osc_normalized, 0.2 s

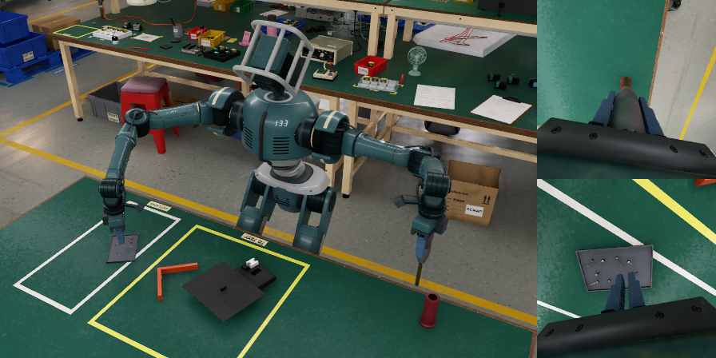R 545 -334 60, 0 0 -100, 72 69 0, 8. L 356 627 261, 0 -1 -100, -99 17 0, 37. Base. Camera 1550 816 1202, -74 -42 -53, -49 87 -1

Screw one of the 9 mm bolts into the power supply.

[0.015, 0.030, -0.034, 0.000, 0.000, 0.339, 0.84, 0.000, 0.000, 0.000, 0.000, 0.000, 0.000, 1.00, 0.000, 0.000, 0.000]
